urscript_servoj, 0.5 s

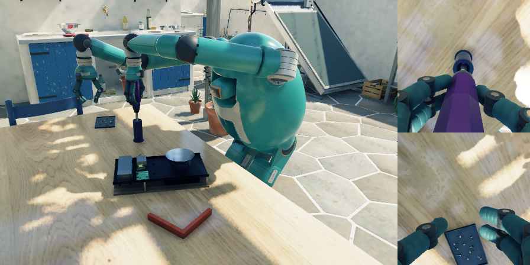R joints 84 52 -26 67 63 -114 54, 613 -329 177, 1 0 -100, 84 -54 0, 36, tips 0 -27 146, 12 26 147, -12 26 147. L joints 127 6 -82 57 -76 87 -66, 451 -196 185, 0 0 -100, -80 -60 0, 22, tips 0 19 144, 12 -20 146, -12 -20 146. Torso joints 420. Base. Camera 892 1031 590, -48 -78 -39, -86 52 1
servoj([1.4584, 0.9096, -0.4542, 1.1689, 1.0932, -1.9839, 0.9432]) # right
rq_move(182) # right
set_thumb([0.000, -0.027, 0.146]) # right
set_index([0.012, 0.026, 0.147]) # right
set_middle([-0.012, 0.026, 0.147]) # right
servoj([2.2194, 0.1006, -1.4262, 0.9960, -1.3203, 1.5178, -1.1433]) # left
rq_move(210) # left
set_thumb([0.000, 0.019, 0.144]) # left
set_index([0.012, -0.020, 0.146]) # left
set_middle([-0.012, -0.020, 0.146]) # left
set_torso([0.420])
set_base([0.000, 0.000, 0.0000])

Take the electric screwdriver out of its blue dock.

servoj([1.4588, 0.9090, -0.4538, 1.1709, 1.0930, -1.9872, 0.9451]) # right
rq_move(183) # right
servoj([2.2201, 0.1031, -1.4227, 0.9983, -1.3220, 1.5207, -1.1433]) # left
rq_move(239) # left
set_thumb([0.000, 0.002, 0.138]) # left
set_index([0.012, -0.006, 0.141]) # left
set_middle([-0.012, -0.007, 0.142]) # left
set_torso([0.419])
